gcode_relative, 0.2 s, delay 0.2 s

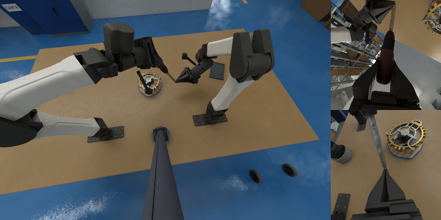R 280 -135 104, -17 76 -62, 98 15 -9, 1. L 279 -33 258, 65 -66 -39, 50 75 -44, 34. Camera -103 -9 621, 38 -6 -92, -15 -99 0

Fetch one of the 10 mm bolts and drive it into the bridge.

T1 G91 G1 X-0.1 Y1.5 Z2.2 A0.7 B0.2 C-0.1 S0.0
T2 G91 G1 X0.0 Y0.0 Z0.0 A0.0 B0.0 C0.0 S24.4
